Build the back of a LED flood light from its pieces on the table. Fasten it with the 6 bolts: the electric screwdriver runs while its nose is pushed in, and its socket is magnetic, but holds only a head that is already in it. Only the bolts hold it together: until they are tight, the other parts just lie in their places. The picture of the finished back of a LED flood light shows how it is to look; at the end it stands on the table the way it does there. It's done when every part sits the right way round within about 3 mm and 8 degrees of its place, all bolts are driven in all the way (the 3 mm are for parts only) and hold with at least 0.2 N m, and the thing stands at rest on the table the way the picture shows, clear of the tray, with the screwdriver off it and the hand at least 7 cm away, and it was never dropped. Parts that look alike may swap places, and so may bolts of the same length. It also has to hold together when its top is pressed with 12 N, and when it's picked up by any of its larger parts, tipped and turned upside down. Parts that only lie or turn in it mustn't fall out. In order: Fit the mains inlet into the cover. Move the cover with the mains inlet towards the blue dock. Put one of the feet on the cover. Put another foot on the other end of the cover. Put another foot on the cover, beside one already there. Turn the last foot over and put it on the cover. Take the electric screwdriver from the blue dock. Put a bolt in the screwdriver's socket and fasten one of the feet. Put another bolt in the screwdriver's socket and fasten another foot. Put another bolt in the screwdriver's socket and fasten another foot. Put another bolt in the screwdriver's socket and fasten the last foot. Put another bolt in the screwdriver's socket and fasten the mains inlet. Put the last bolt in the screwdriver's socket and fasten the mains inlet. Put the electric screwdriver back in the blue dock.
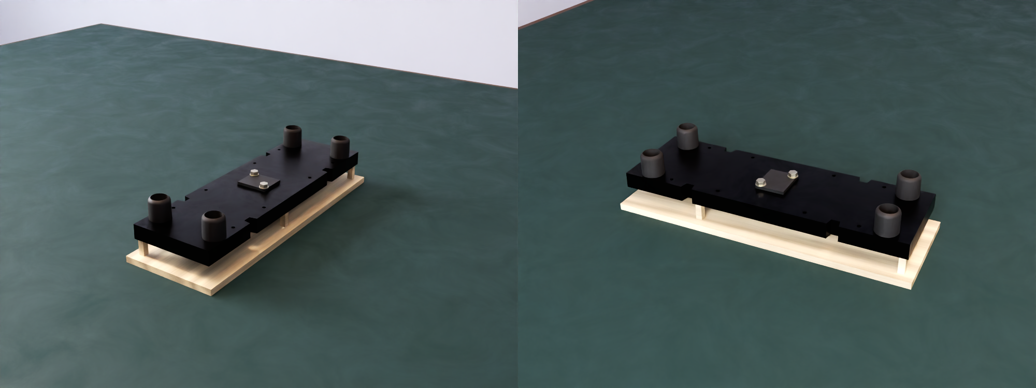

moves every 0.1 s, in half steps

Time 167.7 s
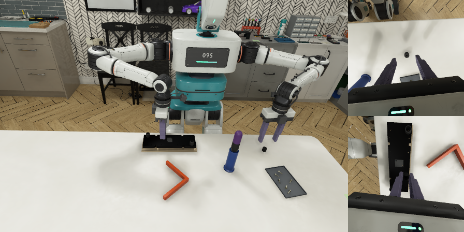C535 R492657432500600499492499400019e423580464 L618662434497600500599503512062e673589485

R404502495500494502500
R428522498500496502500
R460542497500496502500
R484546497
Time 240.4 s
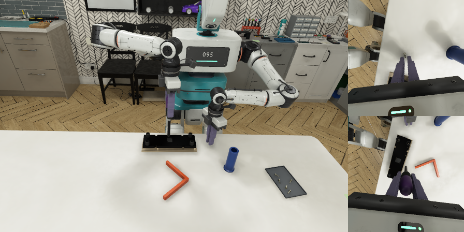C535 R498620426499600499520499402031e433557460 L551675441500600502545502411010e626610448

L500512500
L500510500
L500510500
L500510502
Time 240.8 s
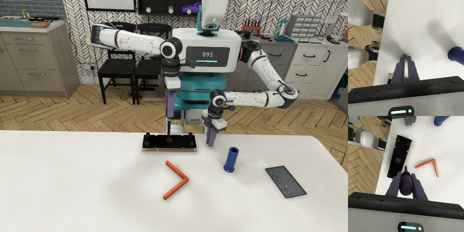C535 R498620426499600499520499402031e433557460 L551678441500600503545502411010e626611449

L500508502
L500506500
hold
L500502500
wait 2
L500502500500500500490
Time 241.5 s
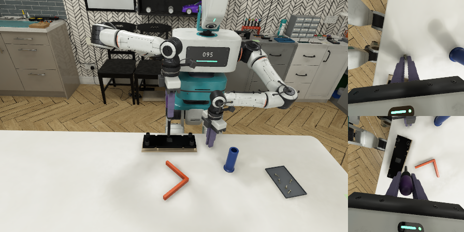C535 R498620426499600499520499402031e433557460 L551679441500600503545502411010e626612449

hold
hold
hold
hold
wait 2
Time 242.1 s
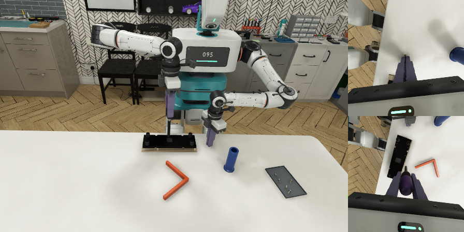C535 R498620426499600499520499402031e433557460 L551679441500600503545503411003e626612449

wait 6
L500494500
R500498500498502500500 L500480500
R500498502 L498456500500498502500
R500498502500500500500 L498432500500494504500
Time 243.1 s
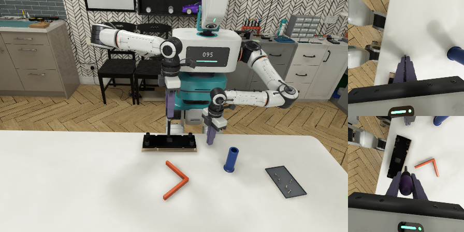C535 R498620426499600498520498402031e433557461 L551674441499600502545503411003e626610448

L498432500498478510500
L498454498497456520500
L498478498499440528500
L498492498503434532500e563522538
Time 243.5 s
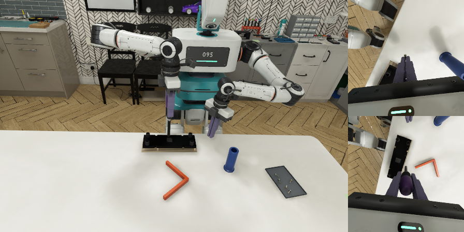C535 R498620426499600498520499402031e433557461 L551664441485599498569509428003e634609451

L496500498505434534500
L496502498509434536500
L496500498513436538500
L498498498515438539500
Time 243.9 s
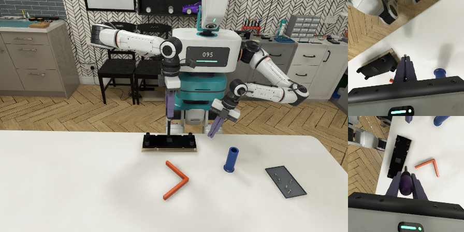C535 R498620426499600498520499402031e433557461 L551664441461592491589534470003e647616462

L498500498519438539500
L496500498523440541500
R506498502500496500500 L496498500527444541500
R516496505500486500500 L498498500529446543500e544510567
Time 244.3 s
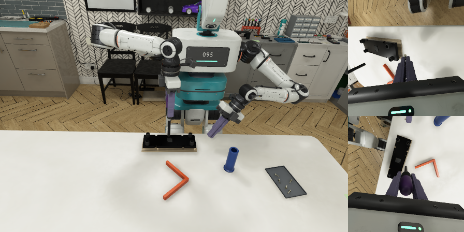C535 R499620426499600498521499402031e433557460 L550664441441579483577561517003e657622477

R534492507500472500500 L500496498533448543500
R552490508500458500500 L500496498535450543500
R570488510500444500500e551484468 L498496498539454545500
R586486515500432500500 L498496498540458547500
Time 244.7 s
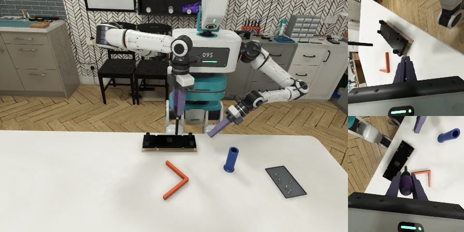C535 R510619427499600498549499413031e441556455 L550664441425562477541571558003e665623491

R593484517498424500500 L502496500542460547500
R597484517500422500500 L502496500545464545500
R597484517500422498500e583494469 L500494500546468548500
R597484517500422498500 L500494498548470548500
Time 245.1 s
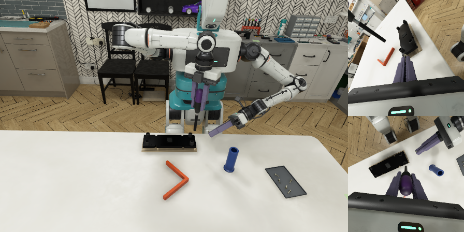C535 R529616430499600498586499448031e458554447 L550663442415545473503556583003e668623501

R583496517500432498500 L502496500550474548500
R564514514500450500500 L502494500550480548500
R538526507500470498500 L502494500545484541500
R514530502500488498500 L502494500533488531500
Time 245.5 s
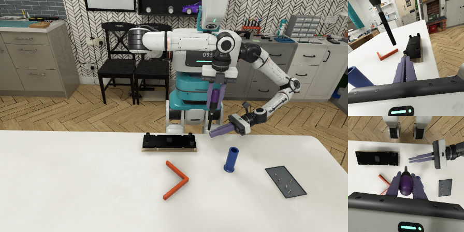C535 R546617434501600498600499493031e471556443 L551662442407522469472513595003e666629510

R500522500 L500496500519494521500
R498508498500500500500
R500500500 L500498500502500502500
hold
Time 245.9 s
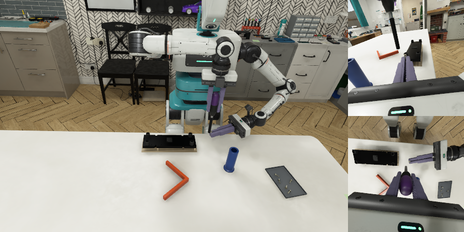C535 R546621433501600499600499494031e471558442 L551662442407516468468501595003e664632513

hold
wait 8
R500500502
R504500508
R510502514
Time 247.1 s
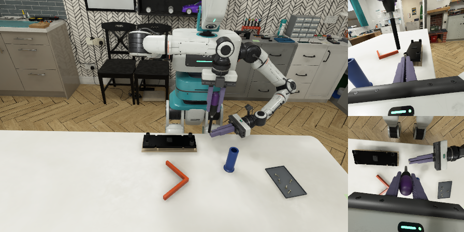C535 R547621434501600499600499494031e471558442 L551662442407517469468501595003e664632513

R515502525
R517504529e516490503
R513506520
R508508512
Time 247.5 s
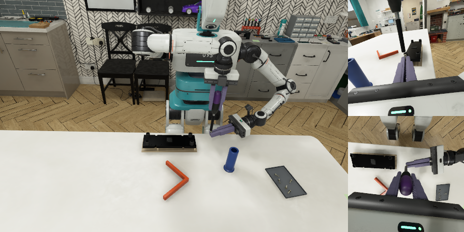C535 R550622439501600498600499494031e474556442 L551662442407517469468501595003e664632513

R504506506
hold
R500502500
hold
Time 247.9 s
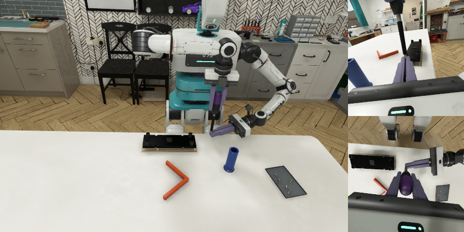C535 R550623440501600498600499494031e475557442 L551662442407517469468501595003e664632513

R500506500
R500508500500508500500
R500504500500534500500
R500502500500564500500
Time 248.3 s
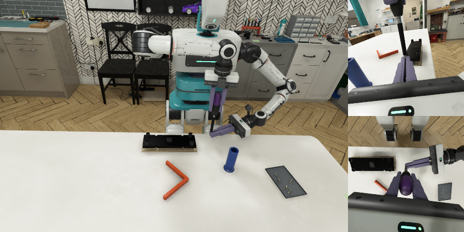C535 R550624440501600498599499483031e475557442 L551662442407517469468501595003e664632513

R500500500500580500500
R500500500500586500500e504474510
R500498500500590500500
R500498500498590500500
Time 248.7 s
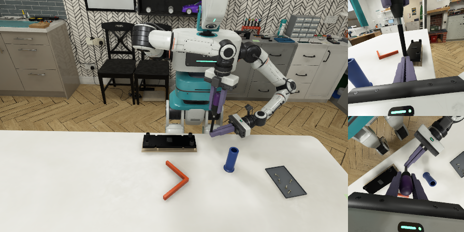C535 R549625440500600498569499427031e475552444 L551661442407516469468501595003e664632513

R500500500498590500500 L500500500
R500500500500582500500
R500498500500548500500
R500498500500516500500
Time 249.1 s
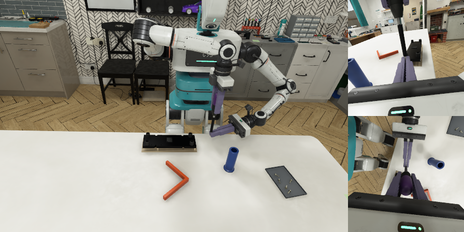C535 R549625441499600498521499402031e476549446 L551662442407517469468501595002e664632513

hold
hold
hold
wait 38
L500500500500500500514
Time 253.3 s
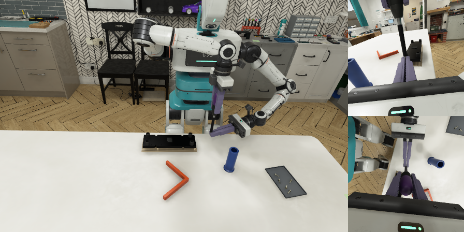C535 R549625441499600498520499402031e476549446 L551662442407517469468501595002e664632513

L500500500500500500512
hold
hold
hold
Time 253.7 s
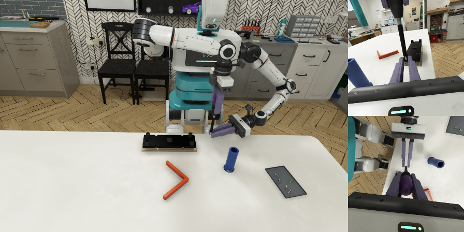C535 R549625441499600498520498402031e476549446 L551662442407517469468501595014e664632513

hold
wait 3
R500492500
R500482500e500488508
R500470500
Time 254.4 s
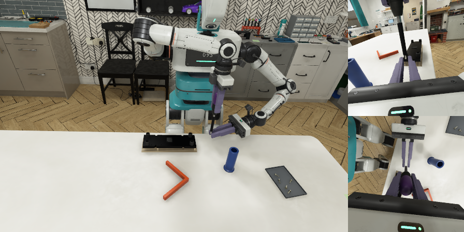C535 R549623441499600498520498402031e476548447 L551662442407517469468501595014e664632513

R498462500
R498462500
R500472500
R500484500
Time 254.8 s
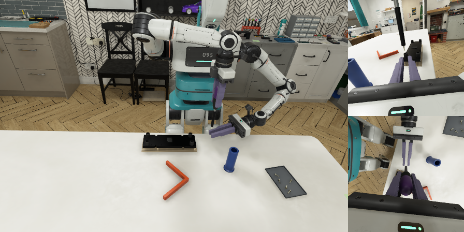C535 R549616441499600498520498402031e475545448 L551661442407517469468501595014e664632513

hold
hold
hold
hold
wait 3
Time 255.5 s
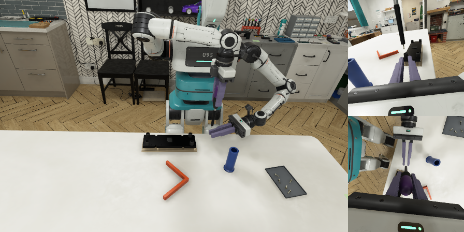C535 R549615441499600498520498402031e475545448 L551662442407517469468501595014e664632513

hold
hold
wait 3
R498498500500504500500
R494500502500514500500
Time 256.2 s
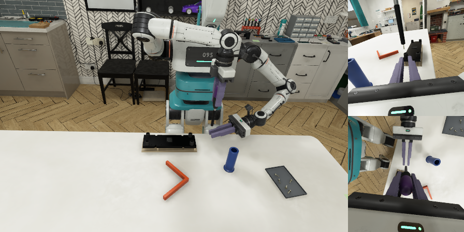C535 R548615441499600498518499402031e475545448 L551662442407517469468501595014e664632513

R484504505500528500500
R472506509500546500500
R462506513500560500500e465478521 L492500500
R456508513500570500500 L478500499500502496500
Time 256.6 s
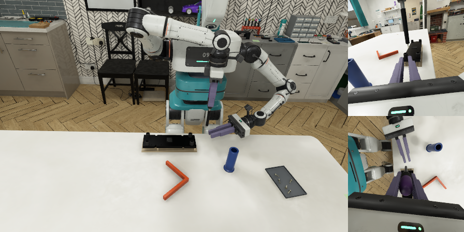C535 R543617443499600499487498401031e470542451 L550662442407517469468501595014e664633512

R452508510500576500500 L458500495500506490500
R450510512500580500500 L434500490502510486500
R449510514500578502500e463476533 L414500487503514484500
R451510514502576502500 L404498485503516482500
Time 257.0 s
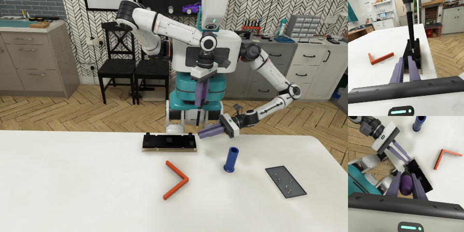C535 R532619446498600499434498425031e461537457 L536662440406525476475503597014e661631494

R458514513502568500500 L403498483503518482500e440488376
R470530509500548500500 L403498483505518480500
R482538505500526500500 L408504485505518482500
R494534502500510502500 L426512488502514486500
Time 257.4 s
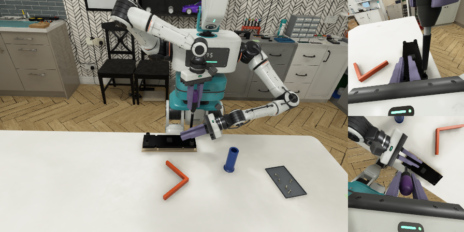C535 R525626449498600501411499455031e456536460 L513662436408539490491503600014e645630470

R498522500 L448524492502510490500
R500510502500500500500 L476532497
L496534500
L504524500
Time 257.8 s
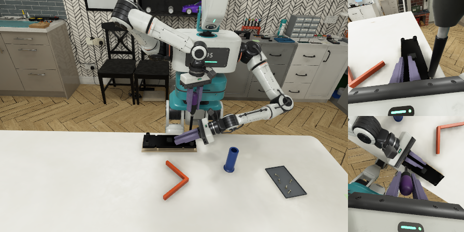C535 R525629449498600501411499455031e457537459 L509668435409542494494502600014e637632466

L502512500
hold
hold
hold
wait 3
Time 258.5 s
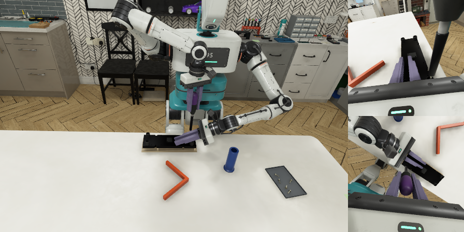C535 R525629449498600501411499455031e457537459 L509668435409541493494502600014e637633467

hold
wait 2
R500502500
R500510500
R500518500
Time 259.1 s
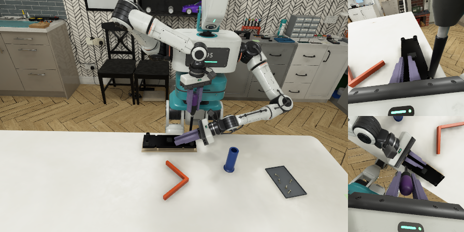C535 R525630449498600501411499455031e457537459 L509668435409541493494502600014e637633467

R500518498e508498496
R500514498
R500508500
R498506502
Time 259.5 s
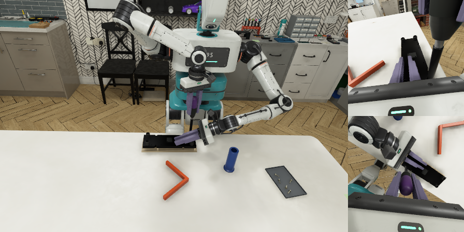C535 R525633449498600501411499455031e458537458 L509668435409541493494503600014e637633467

R500506500
hold
hold
R500504500
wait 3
R502498498
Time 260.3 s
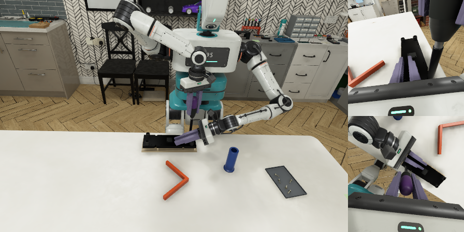C535 R525634449498600501411498455031e459538458 L509668435409541493494503600014e637633467

R502492498
hold
hold
R500502500
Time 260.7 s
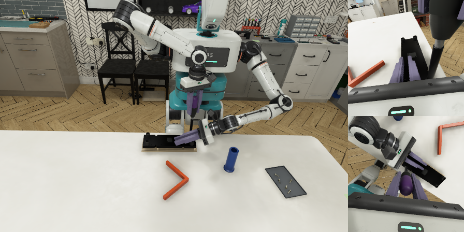C535 R526633449498600501411499455031e459537458 L509668435409541493494503600014e637633467

R500508500
hold
hold
hold
hold
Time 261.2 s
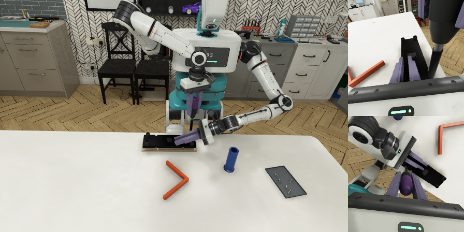C535 R526634449498600501411499455031e459538457 L509668435409541493494503600014e637633467

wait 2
R502500498
R502502498
R502504498
R500504500
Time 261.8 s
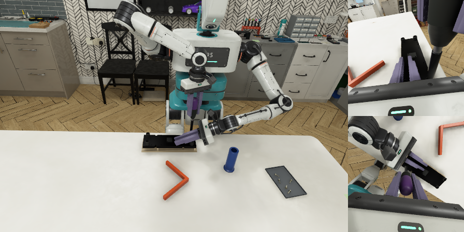C535 R526635448498600501411499455031e459538457 L509668435409541493494503600014e637633467

R500506500
R500506500
hold
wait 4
R498504500
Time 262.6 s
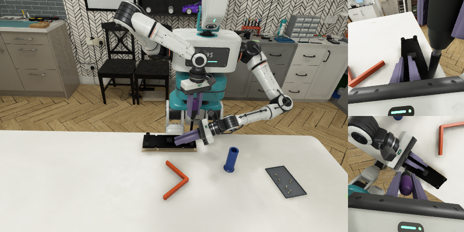C535 R526635448498600501411499455031e460538457 L509668435409541493494503600014e637633467

R498506500
hold
R500506500
hold
R500508500
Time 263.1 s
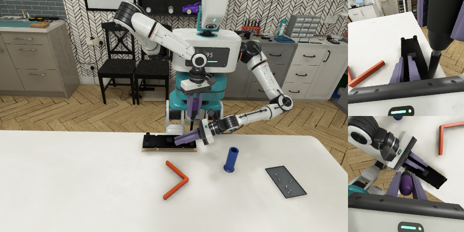C535 R526636448498600500411499455031e460538456 L509668435409541493494503600014e637633467

hold
hold
hold
hold
